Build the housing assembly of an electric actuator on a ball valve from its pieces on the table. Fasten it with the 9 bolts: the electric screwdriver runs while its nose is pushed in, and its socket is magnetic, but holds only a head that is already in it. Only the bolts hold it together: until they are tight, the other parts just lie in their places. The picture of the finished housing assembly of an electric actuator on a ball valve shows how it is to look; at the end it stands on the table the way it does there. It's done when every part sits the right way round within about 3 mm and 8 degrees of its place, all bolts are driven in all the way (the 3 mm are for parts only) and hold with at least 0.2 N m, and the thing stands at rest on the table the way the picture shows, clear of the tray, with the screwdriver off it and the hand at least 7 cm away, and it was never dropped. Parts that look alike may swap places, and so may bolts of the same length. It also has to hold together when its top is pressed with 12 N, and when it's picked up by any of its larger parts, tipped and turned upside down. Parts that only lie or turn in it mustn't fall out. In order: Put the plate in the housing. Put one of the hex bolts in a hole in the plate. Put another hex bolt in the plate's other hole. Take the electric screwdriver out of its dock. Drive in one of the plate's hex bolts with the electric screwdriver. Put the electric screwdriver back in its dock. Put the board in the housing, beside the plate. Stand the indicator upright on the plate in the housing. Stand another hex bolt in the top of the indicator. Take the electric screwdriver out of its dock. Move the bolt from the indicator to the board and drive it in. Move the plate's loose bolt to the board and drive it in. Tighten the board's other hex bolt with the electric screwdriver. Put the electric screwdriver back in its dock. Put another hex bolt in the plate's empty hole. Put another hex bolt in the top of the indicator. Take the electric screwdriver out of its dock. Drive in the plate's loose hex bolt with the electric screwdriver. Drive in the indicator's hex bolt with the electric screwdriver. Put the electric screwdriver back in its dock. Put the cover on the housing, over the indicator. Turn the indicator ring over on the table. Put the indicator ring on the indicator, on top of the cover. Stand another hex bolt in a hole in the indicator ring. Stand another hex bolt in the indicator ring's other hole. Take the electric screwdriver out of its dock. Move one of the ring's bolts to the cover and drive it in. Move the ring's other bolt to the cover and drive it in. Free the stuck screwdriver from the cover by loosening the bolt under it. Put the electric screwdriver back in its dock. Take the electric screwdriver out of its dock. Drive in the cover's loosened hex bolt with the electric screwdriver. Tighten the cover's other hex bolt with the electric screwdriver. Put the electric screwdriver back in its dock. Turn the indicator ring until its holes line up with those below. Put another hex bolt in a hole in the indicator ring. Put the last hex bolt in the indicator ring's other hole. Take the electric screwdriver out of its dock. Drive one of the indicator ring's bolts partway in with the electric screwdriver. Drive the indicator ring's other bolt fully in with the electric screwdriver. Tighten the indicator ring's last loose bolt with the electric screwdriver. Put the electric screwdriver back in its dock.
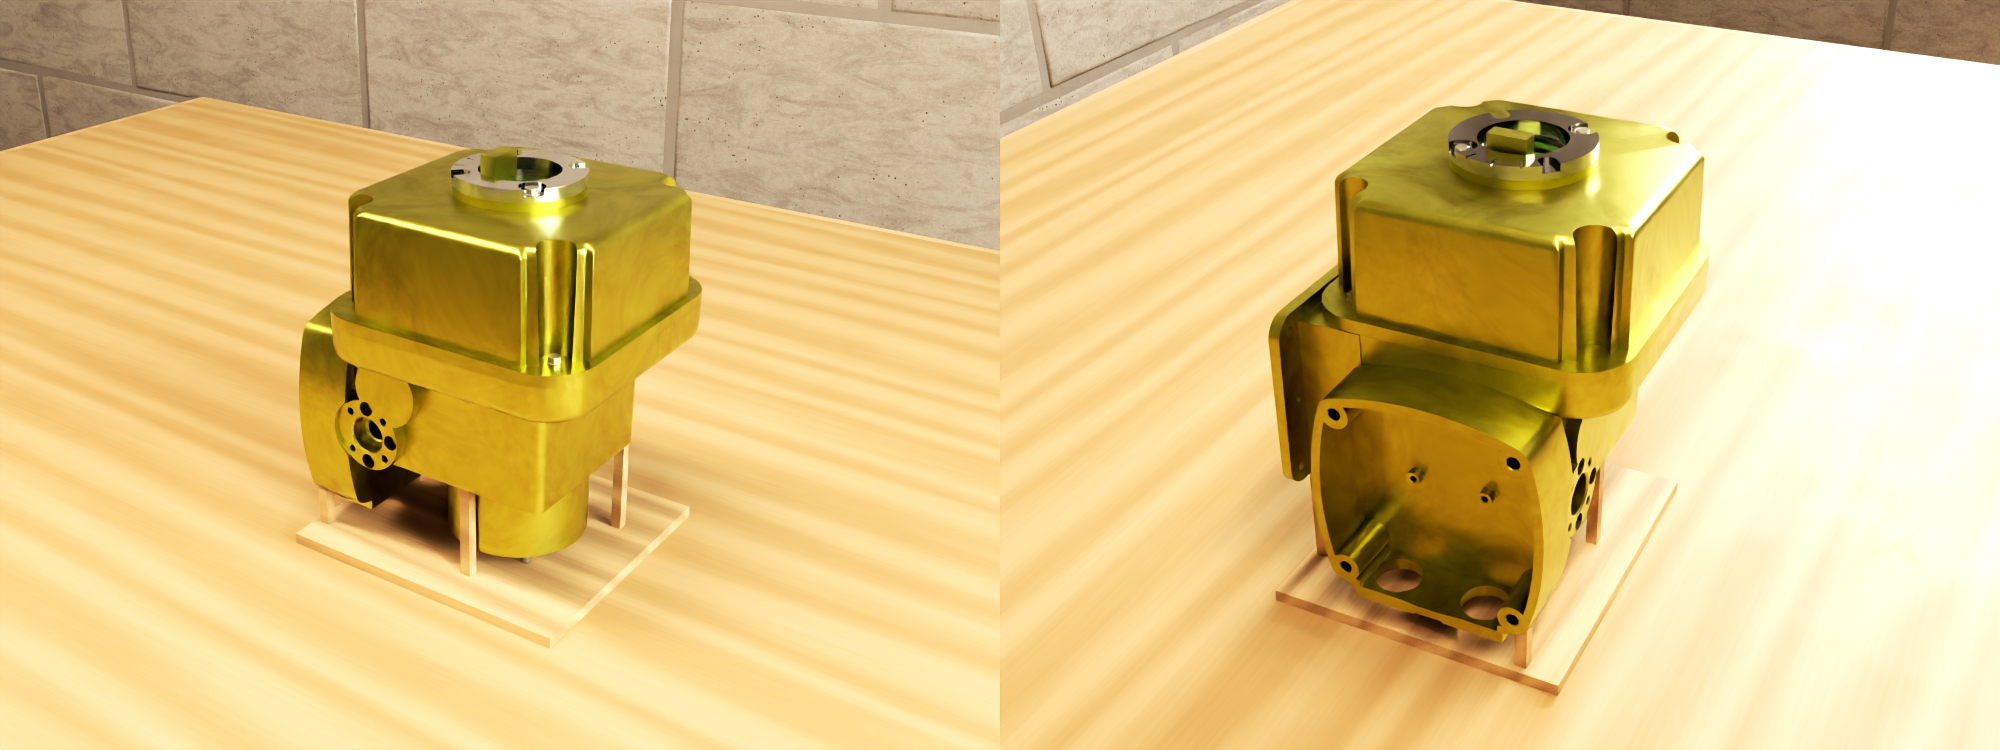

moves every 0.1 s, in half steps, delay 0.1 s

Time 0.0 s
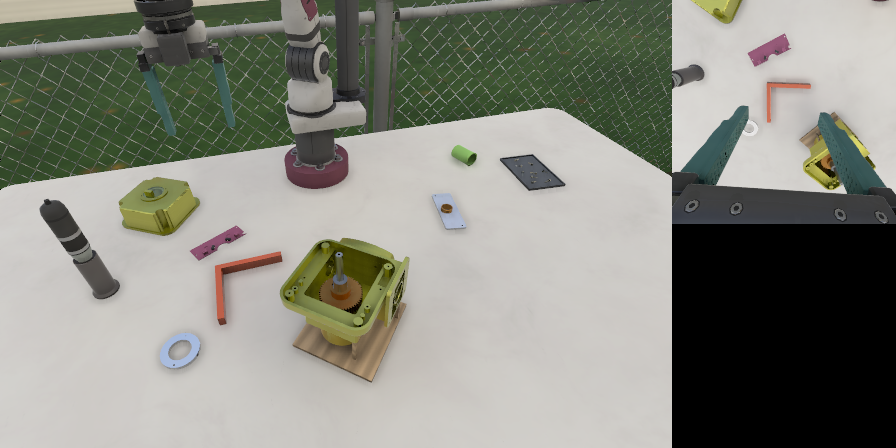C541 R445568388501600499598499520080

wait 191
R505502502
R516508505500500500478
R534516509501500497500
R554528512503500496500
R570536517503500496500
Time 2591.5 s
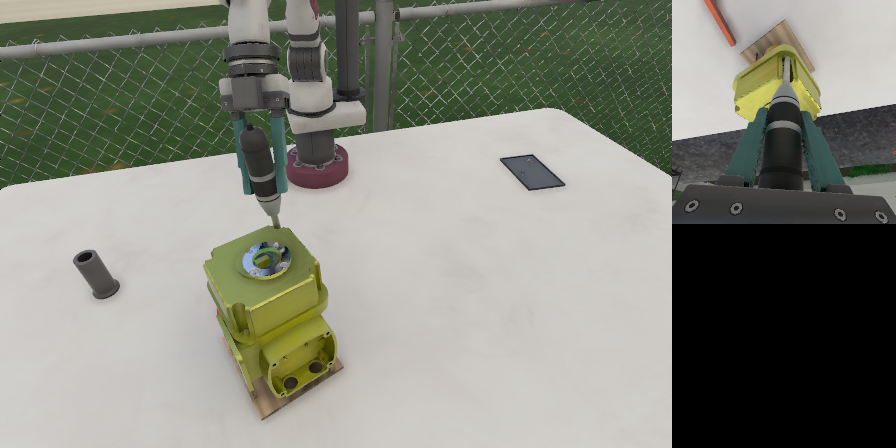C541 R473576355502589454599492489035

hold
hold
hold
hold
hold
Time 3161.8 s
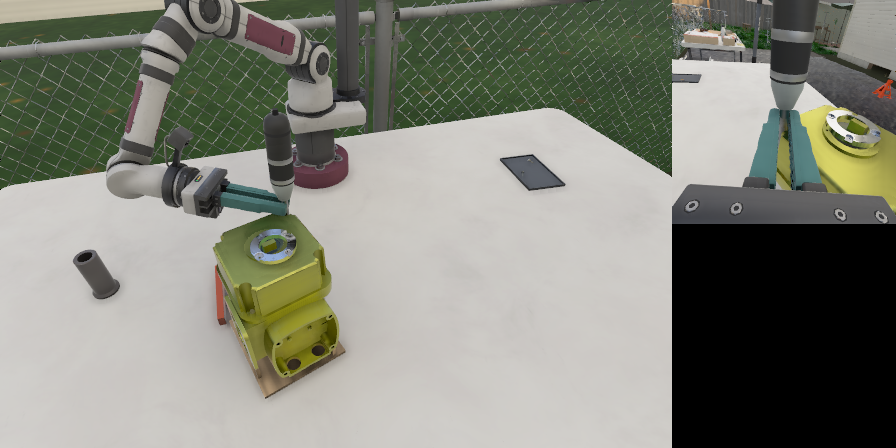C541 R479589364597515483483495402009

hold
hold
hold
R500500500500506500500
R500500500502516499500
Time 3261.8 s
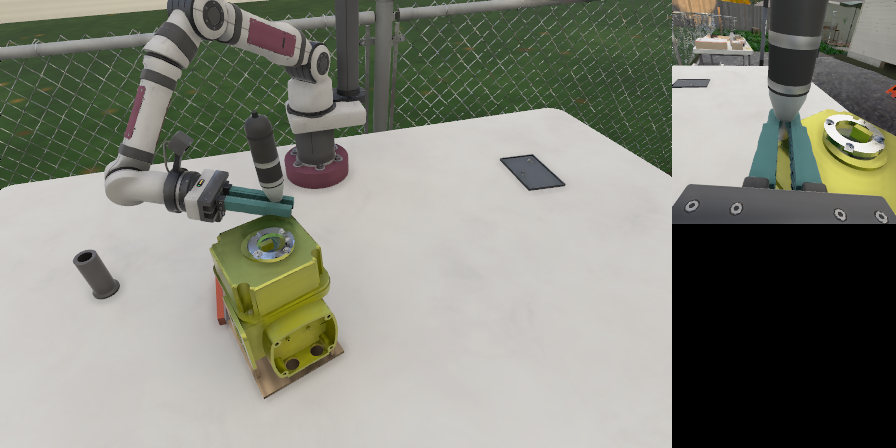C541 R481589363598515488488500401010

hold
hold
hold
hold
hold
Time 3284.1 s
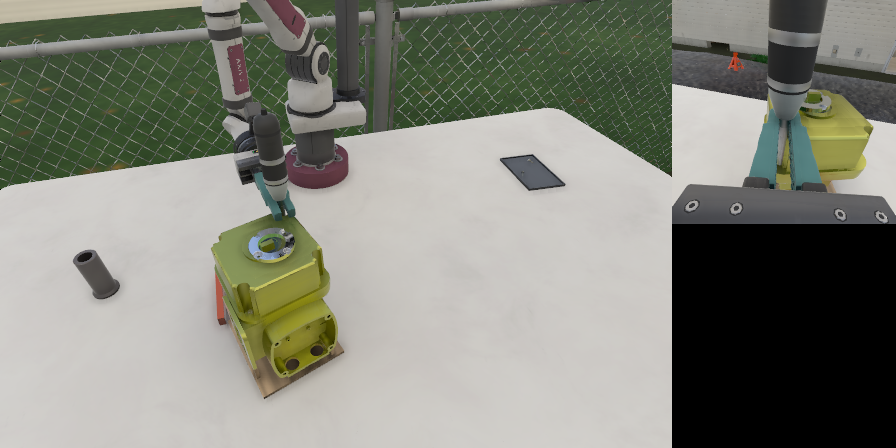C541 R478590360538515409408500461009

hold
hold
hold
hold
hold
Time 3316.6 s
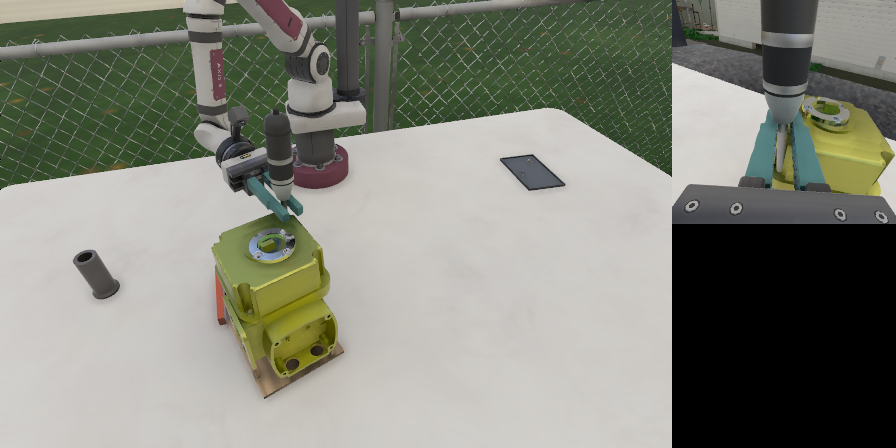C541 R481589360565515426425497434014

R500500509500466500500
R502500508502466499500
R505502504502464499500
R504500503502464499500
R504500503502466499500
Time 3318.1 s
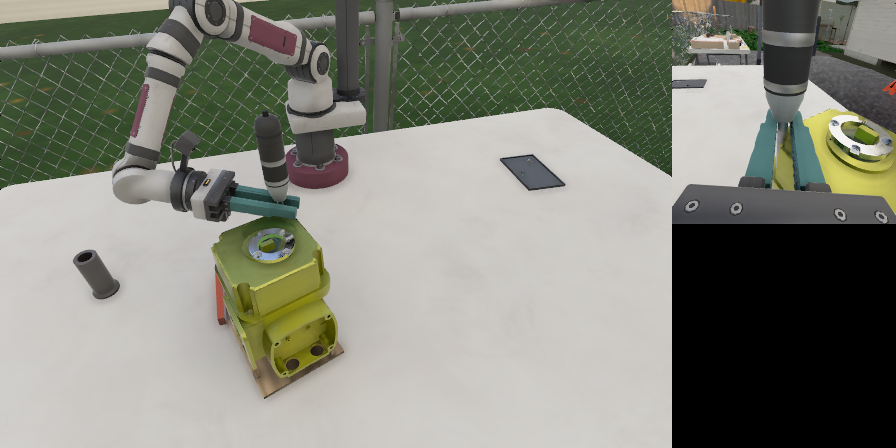C541 R483590363598515487486501401014

hold
hold
hold
hold
hold
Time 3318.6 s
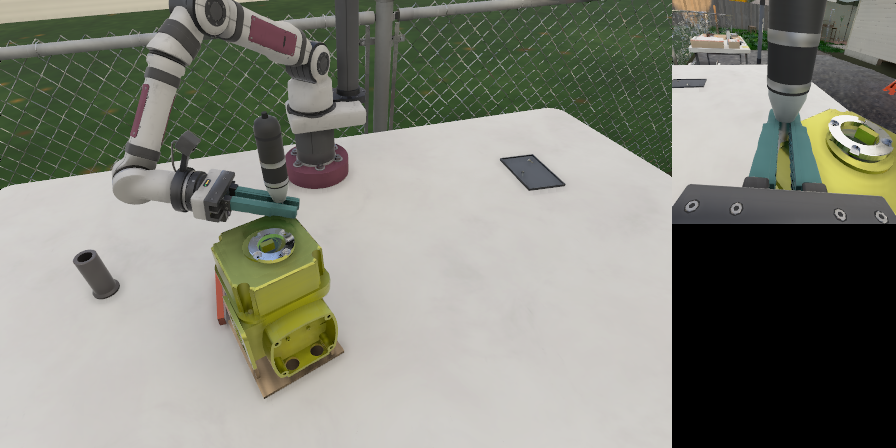C541 R482590363598515486486501401009

hold
hold
hold
hold
hold
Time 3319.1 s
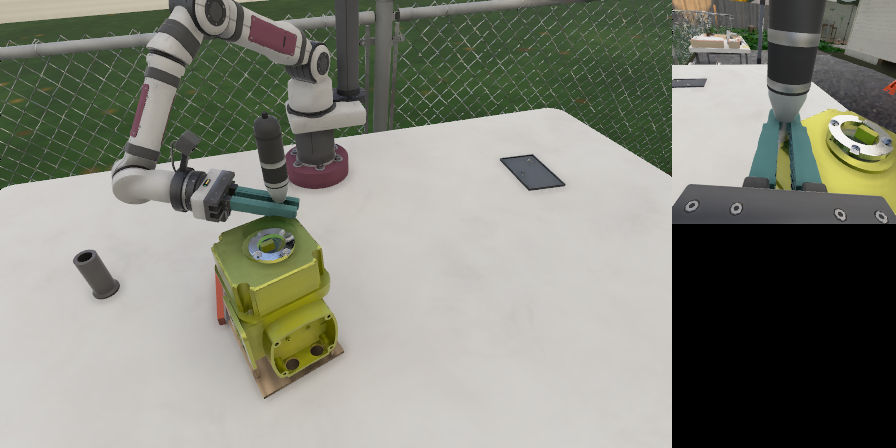C541 R482590363598516486486501401009

hold
hold
hold
hold
hold
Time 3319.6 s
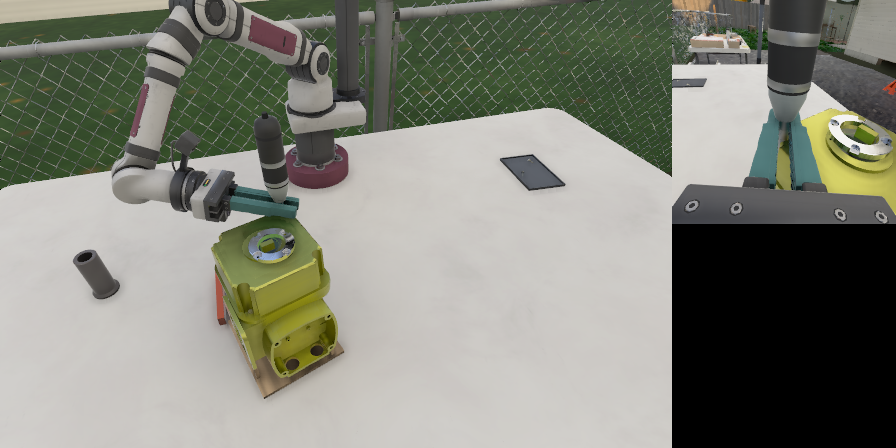C541 R482590363598516486486501401009

hold
hold
hold
hold
hold
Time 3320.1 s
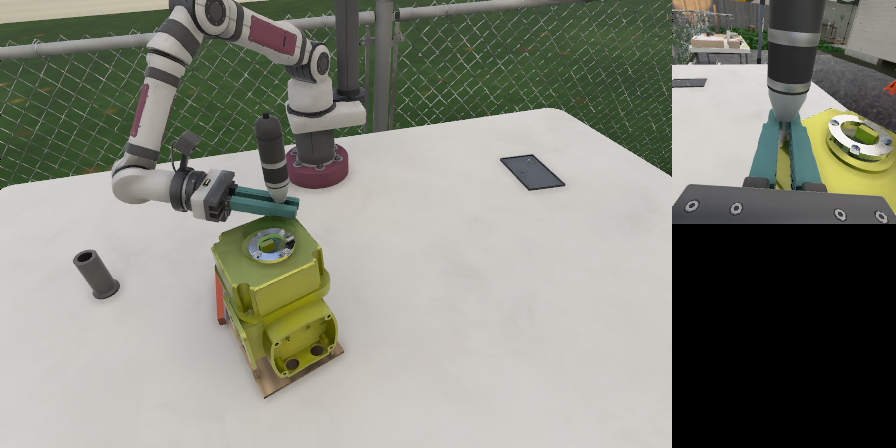C541 R482590363598516486486501401009

hold
hold
hold
hold
hold
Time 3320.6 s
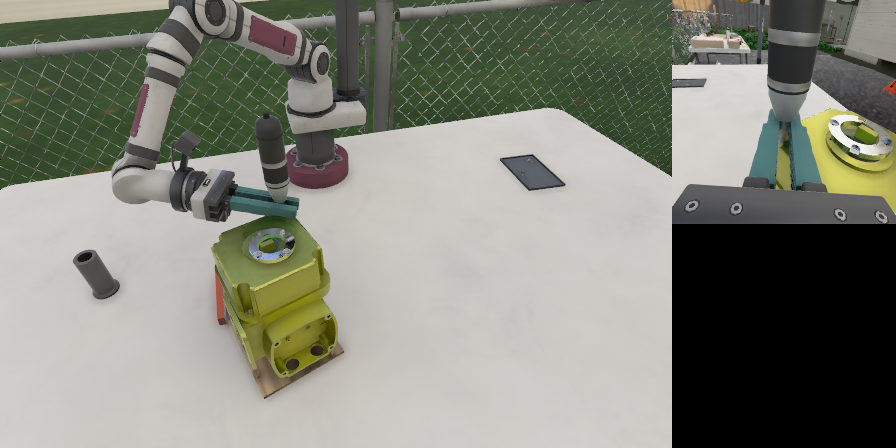C541 R482590363598516486486501401009

hold
hold
hold
hold
hold
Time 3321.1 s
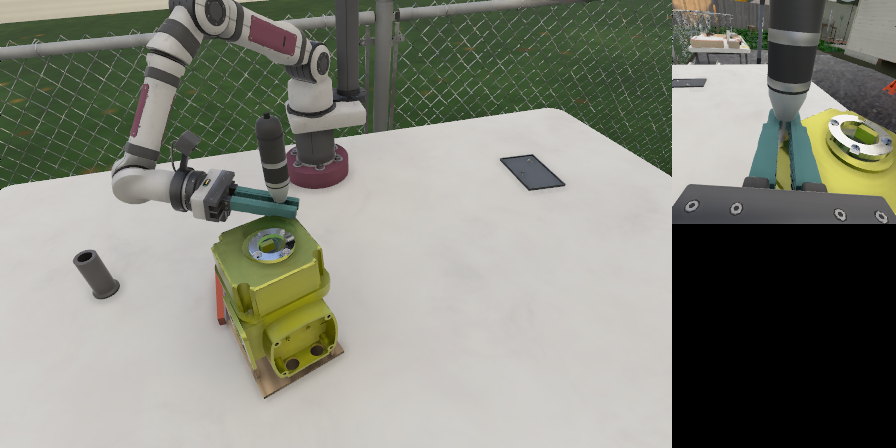C541 R482590363598516486486501401009

hold
hold
hold
hold
hold
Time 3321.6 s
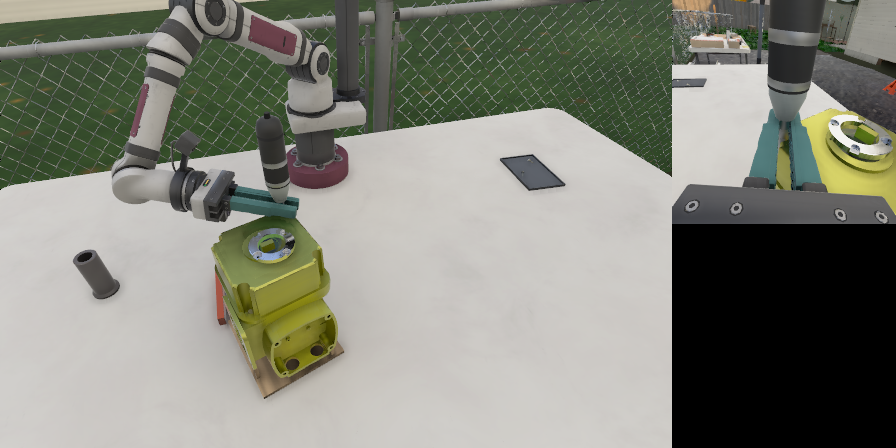C541 R482590363598516486486501401009

hold
hold
hold
hold
hold
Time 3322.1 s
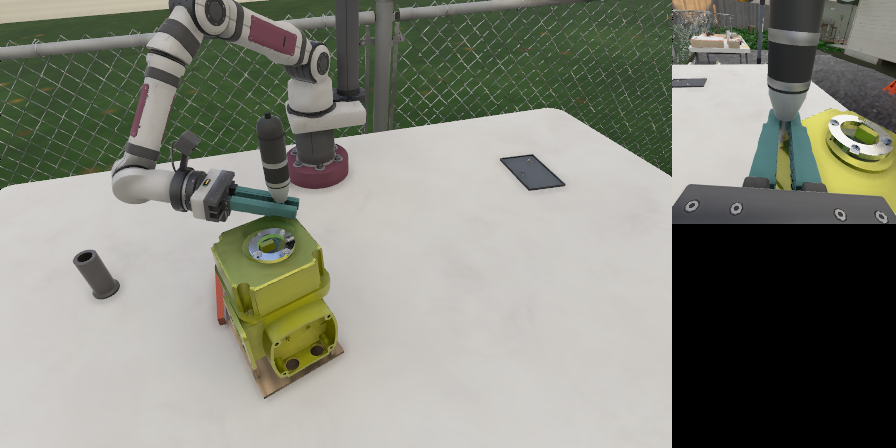C541 R482590363598516486486501401009

hold
hold
hold
hold
hold
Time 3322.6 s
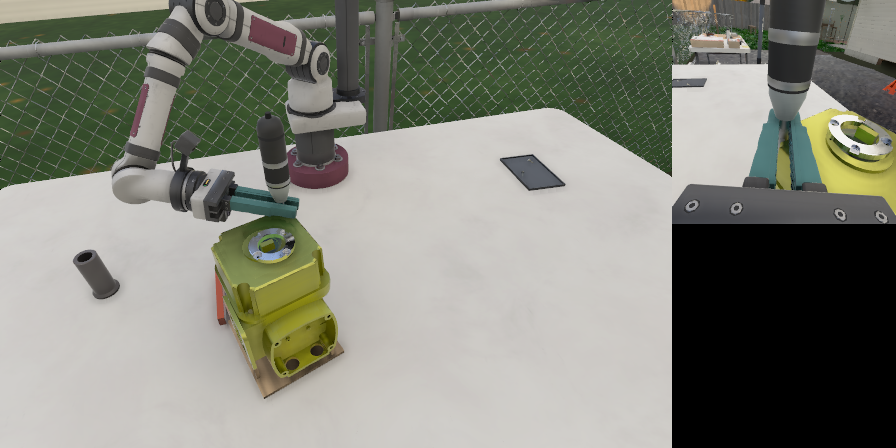C541 R482590363598516486486501401009

hold
hold
hold
hold
hold
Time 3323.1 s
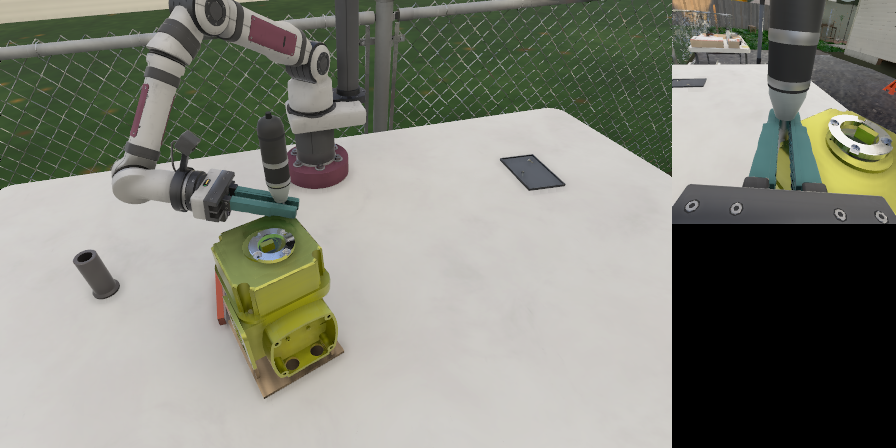C541 R482590363598516486486501401009

hold
hold
hold
hold
hold
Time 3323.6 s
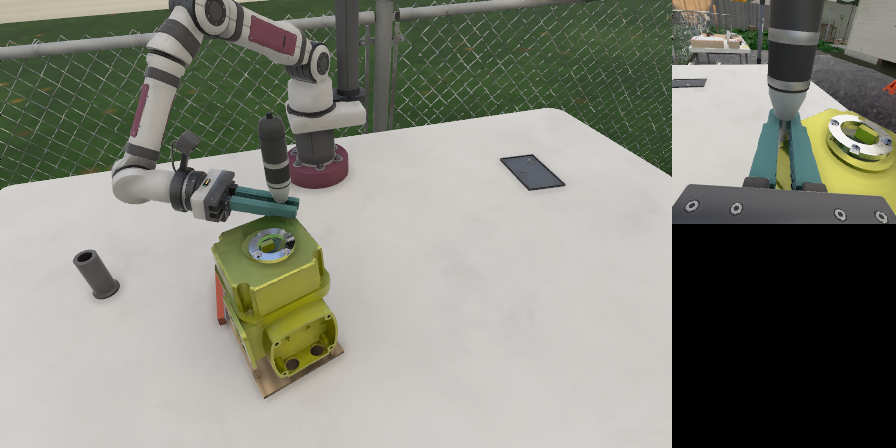C541 R482590363598516486486501401009

hold
hold
R500500500500500500507
hold
hold
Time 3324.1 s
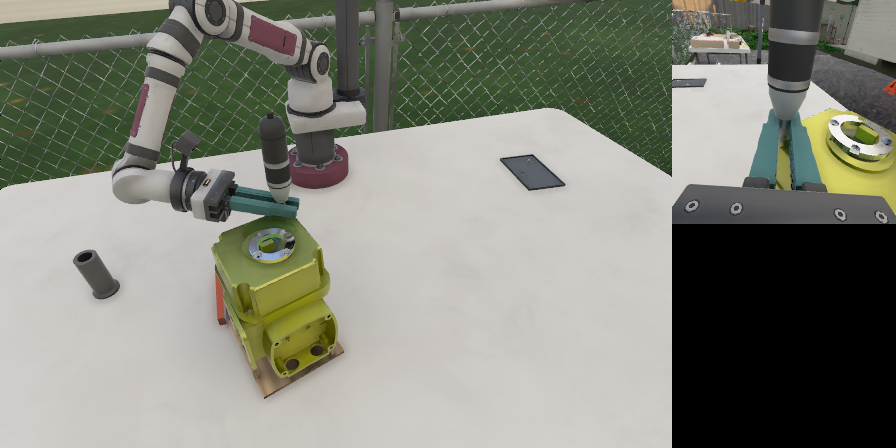C541 R482590363598516486486501401009

R503498501
R504498500499500498500
hold
R504498500
R504500500
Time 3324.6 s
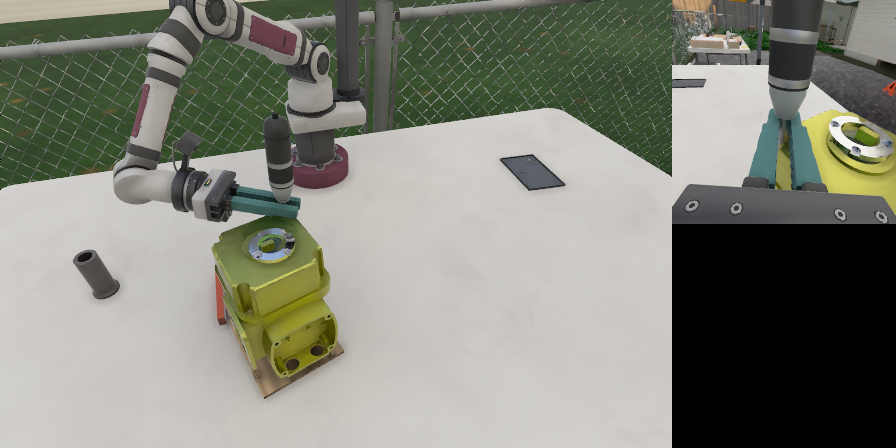C541 R483589363598515486486500401010

R504500500
R504500500
R504500500
R504500500
hold
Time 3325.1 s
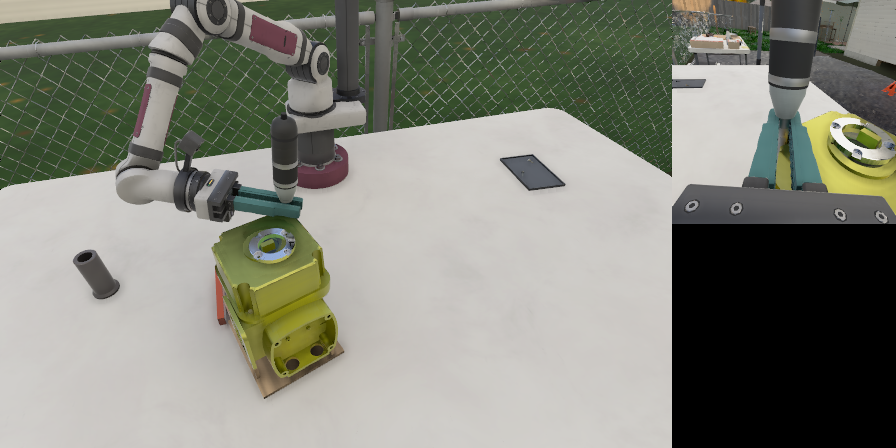C541 R484589363598515486486500401010

hold
hold
hold
R502500499
hold
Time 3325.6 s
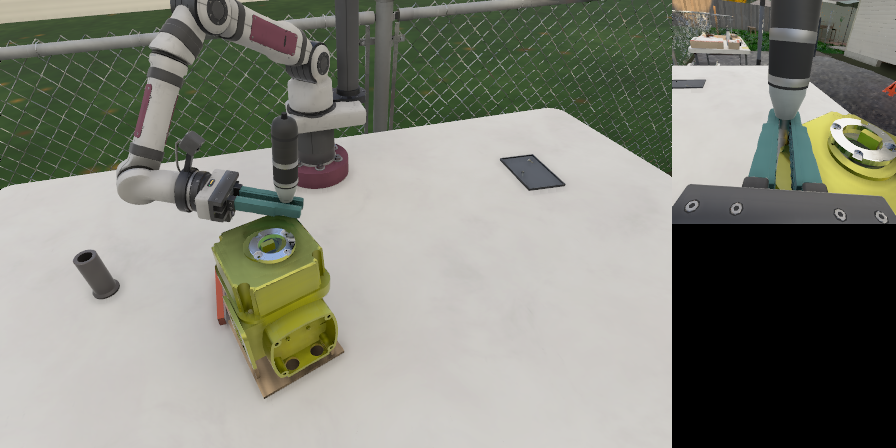C541 R484589363598515486486500401010

hold
hold
R500500500500500500490
hold
R502500499
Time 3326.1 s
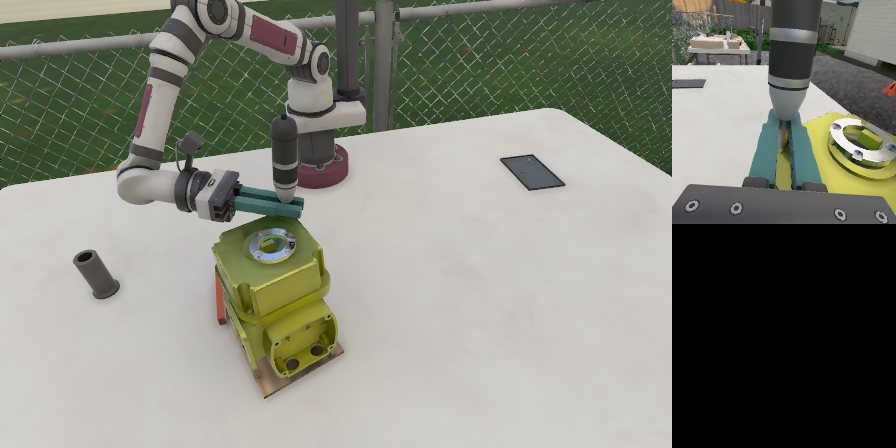C541 R484589363598515486486500401010

R500502496500512500500
R499500494500526500500
R498500492500534500500
R500500491502534499500
R498500492502534499500
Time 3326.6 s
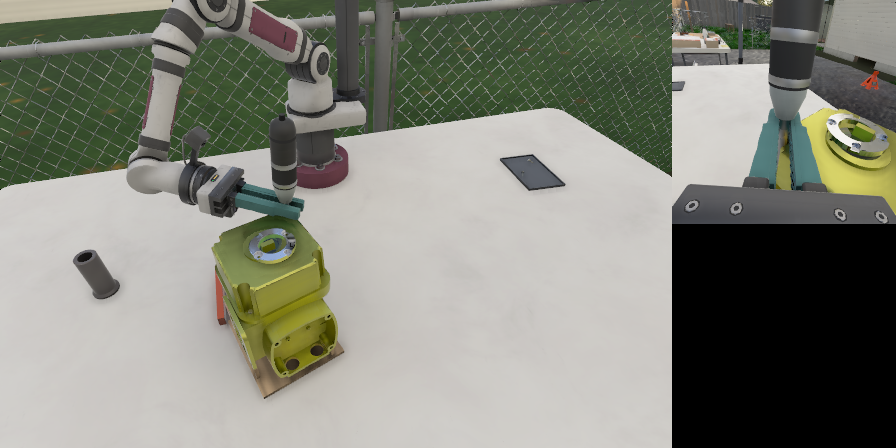C541 R484589361593515468467500405009

R498500492500534500500
R496500493500534500500
R495500491500534500500
R493500492500534500500
R494500494500534500500
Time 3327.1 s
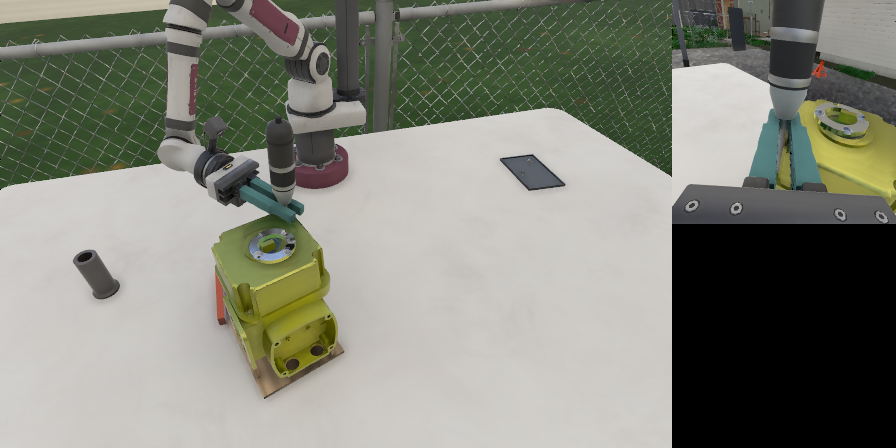C541 R482590359578515440439500421010

R493500492500534500500
R493500492500536500500
R493500492500534500500
R494500494500534500500
R493500492499534498500
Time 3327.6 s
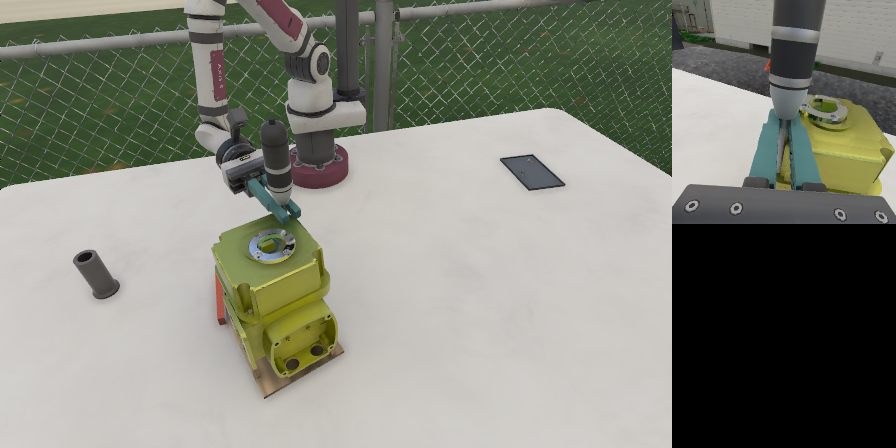C541 R480590358554515417416500445010

R493500492500532500500
R494500494500522500500
R498500496
hold
hold
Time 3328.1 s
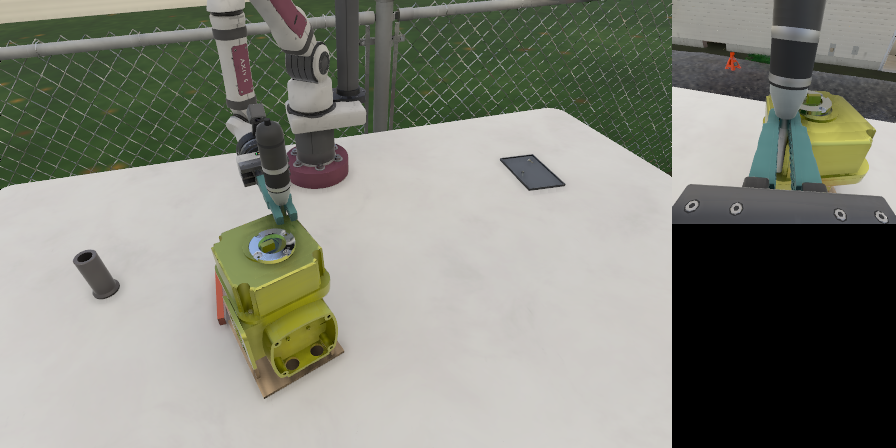C541 R479590357537516408407501463010

hold
hold
hold
hold
hold
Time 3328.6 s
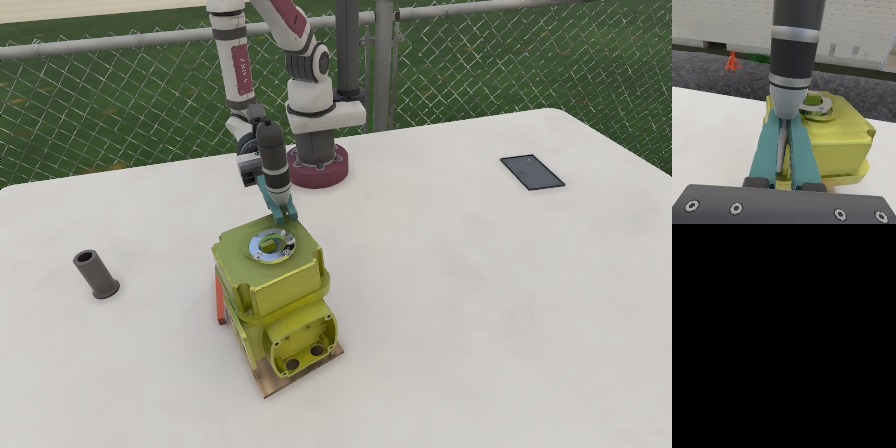C541 R479590357537515408407501463010

hold
hold
hold
hold
hold
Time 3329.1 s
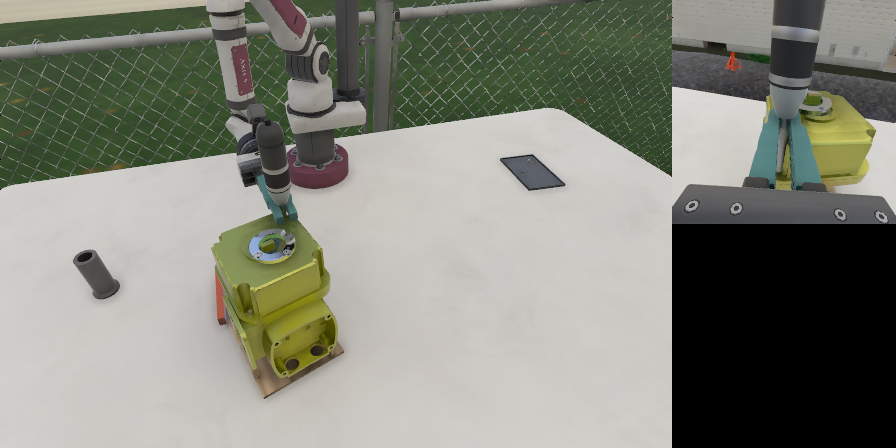C541 R479590357537516408407501463010

hold
hold
hold
hold
hold
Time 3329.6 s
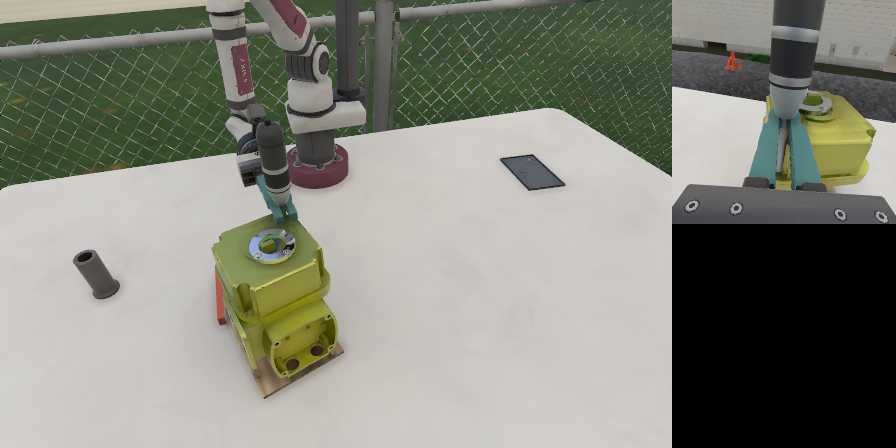C541 R479590357537516408407501463010

hold
hold
hold
hold
hold
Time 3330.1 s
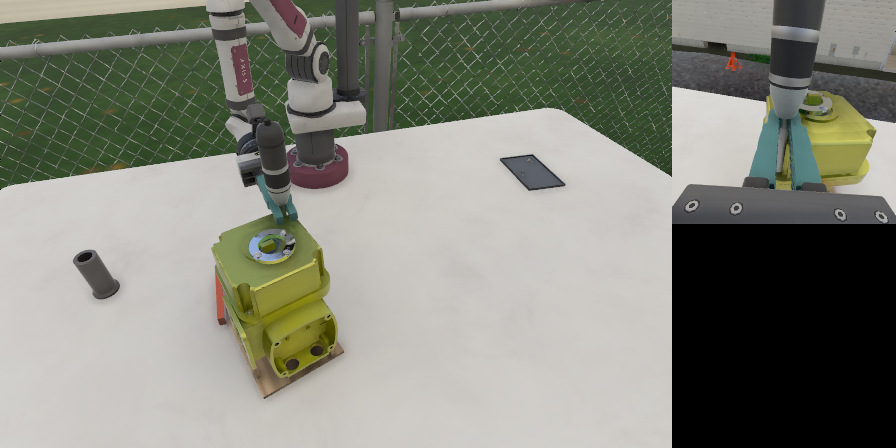C541 R479590357537516408407501463010

hold
hold
hold
hold
hold
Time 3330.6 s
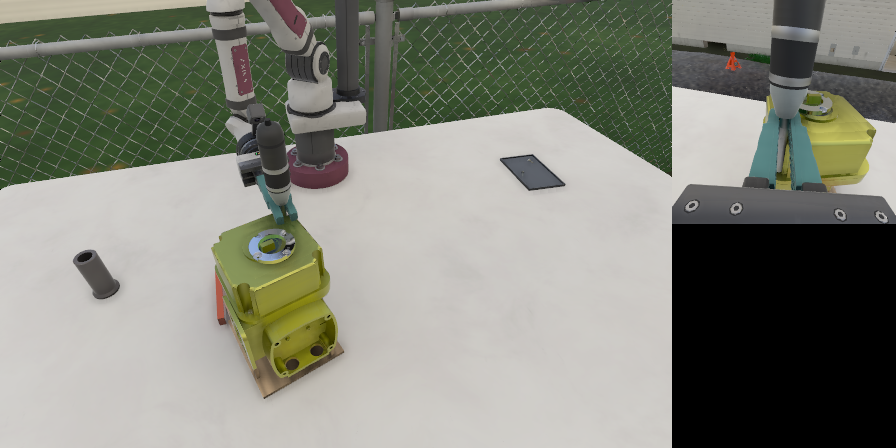C541 R479590357537515408407501463010

hold
hold
hold
hold
hold
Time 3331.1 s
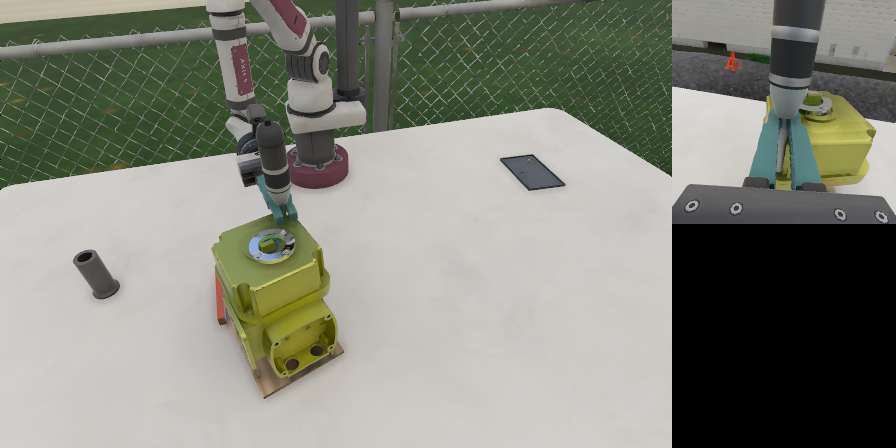C541 R479590357537516408407501463010

hold
hold
hold
hold
hold
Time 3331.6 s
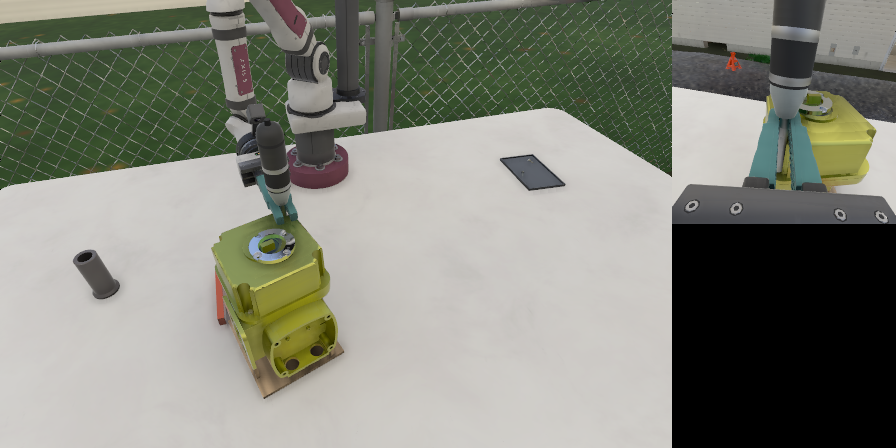C541 R479590357537515408407501463010

hold
hold
hold
hold
hold
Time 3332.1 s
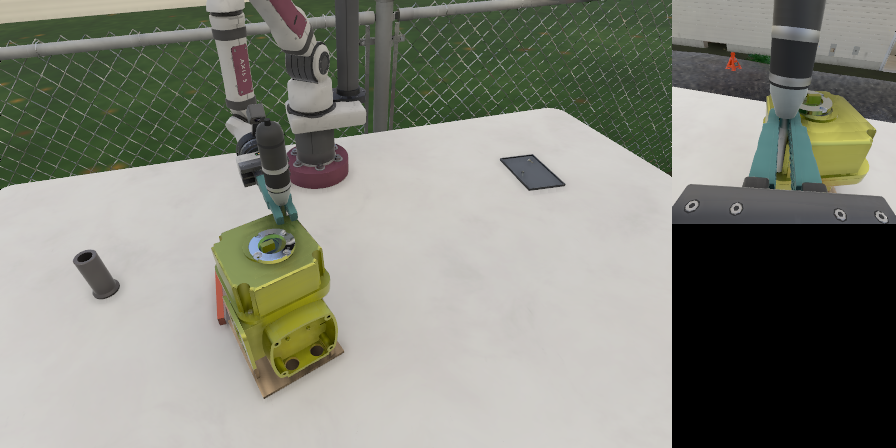C541 R479590357537515408407501463010

hold
hold
hold
hold
hold
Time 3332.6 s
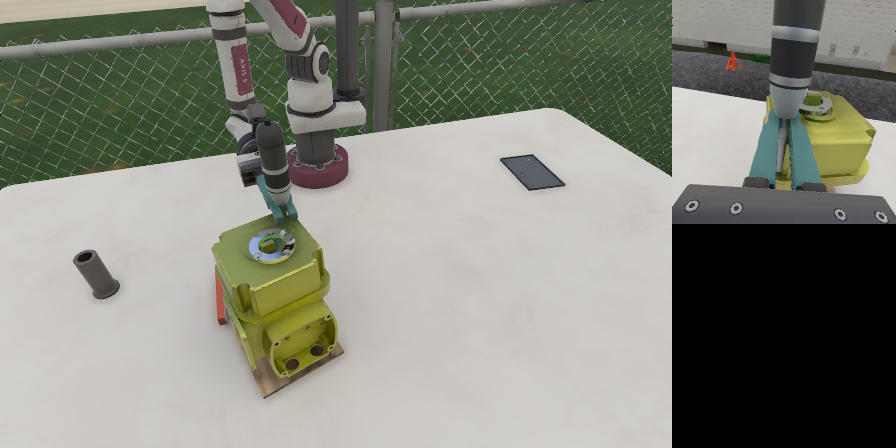C541 R479590357537515408407501463010

hold
hold
hold
hold
hold
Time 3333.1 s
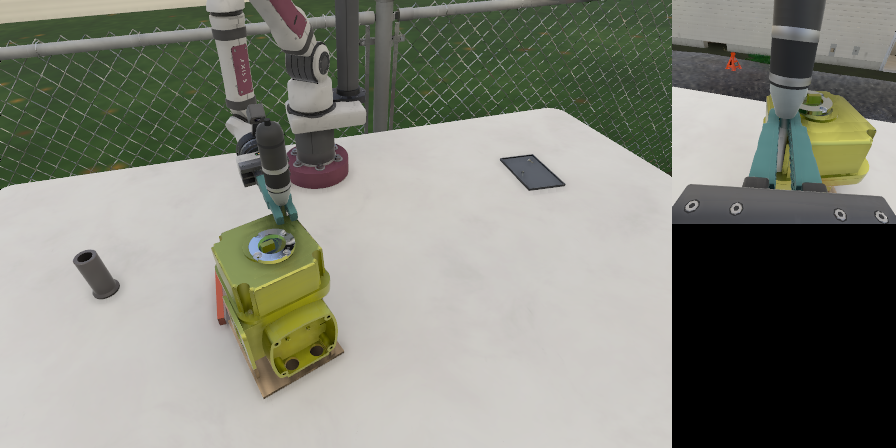C541 R479590357537516408407501463010

R501500497498500501506
hold
R501500497500500500514
R499500498500500500504
R500500500500494500497
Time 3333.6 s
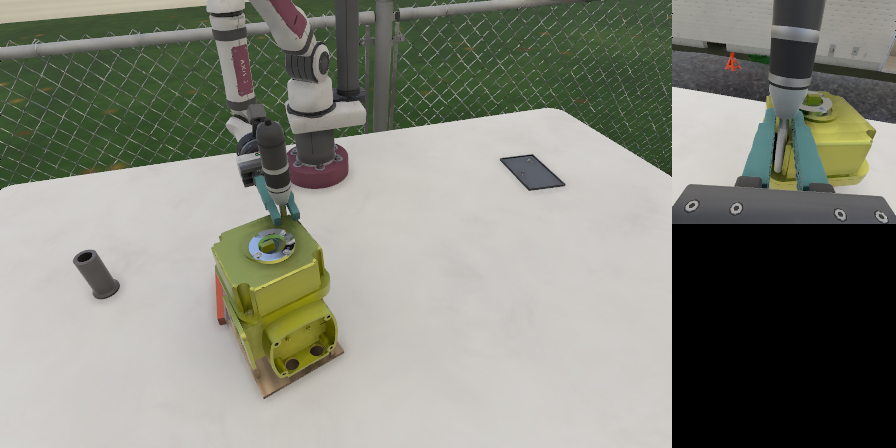C541 R479590357537515408407501463024

R504500503500480500500
R506500506499468498497
R505500509499464498497
R503498510502464499500
R503498510502464499500
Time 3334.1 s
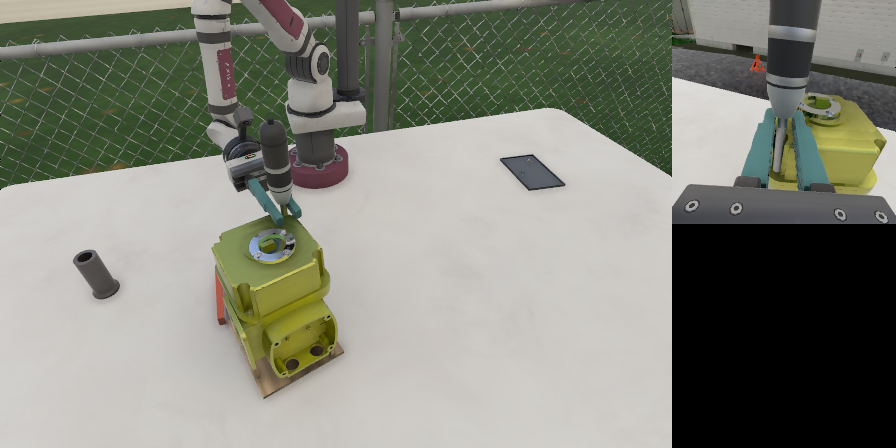C541 R480590358556514419418501443014

R503500510502464499500
R501500511500464500496
R500500509500464500500
R501500506502464499500
R503500505502464499500
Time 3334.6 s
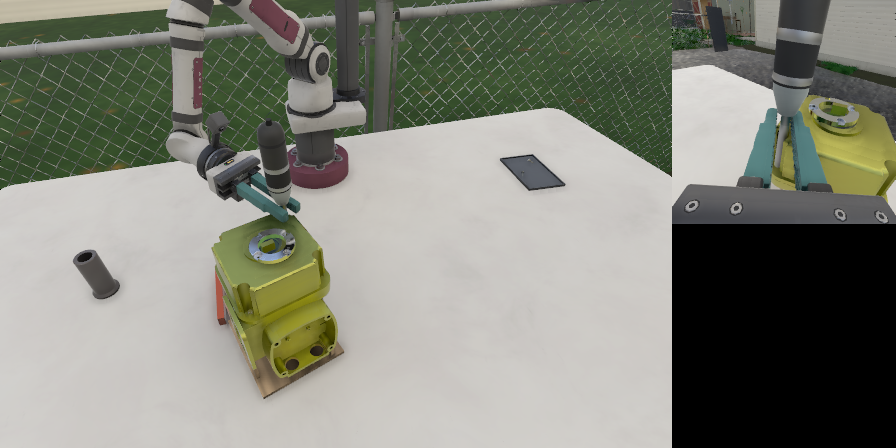C541 R481589361580515442441502419013

R503500505502464499500
R505500504502464499500
R503500505502466499500
R503500505500466500500
R501500506500466500500
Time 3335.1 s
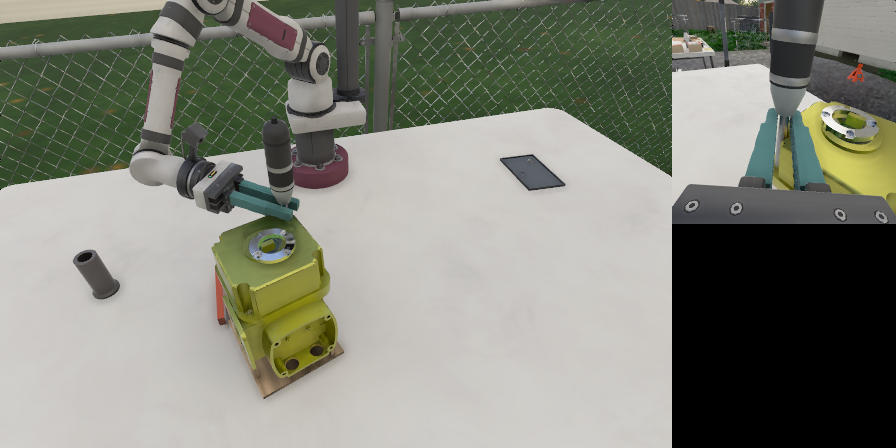C541 R481589362594515471470504405013

R503500505502472499500
R501500502502486499500
R500500500
hold
R500500500500500500497
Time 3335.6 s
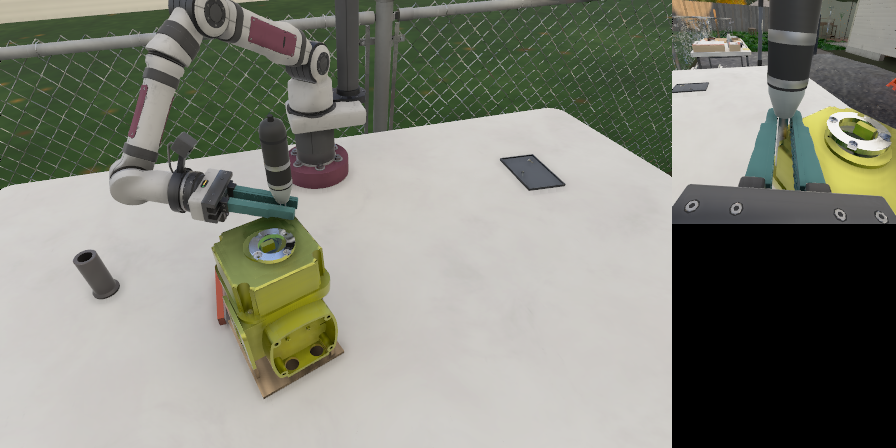C541 R482589363598515487486505401014

hold
R500500500500500500497
hold
R500500500
hold
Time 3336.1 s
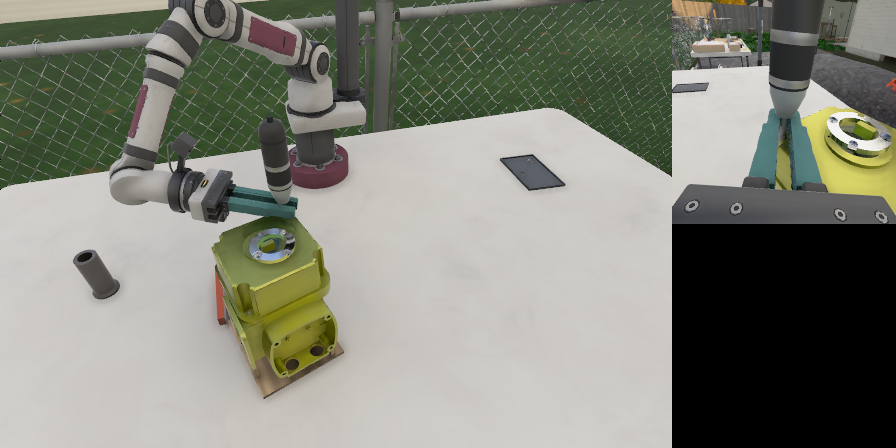C541 R482589363598515487486505401010

hold
hold
hold
hold
hold
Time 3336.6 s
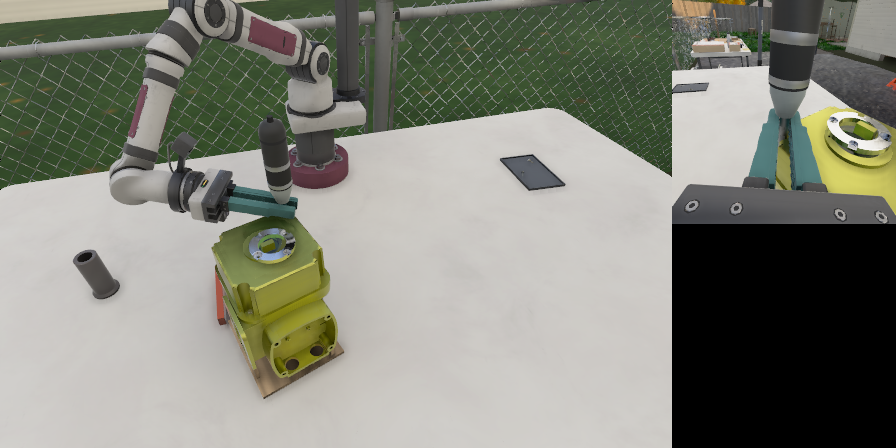C541 R482589363598515487486505401010

hold
hold
hold
hold
hold
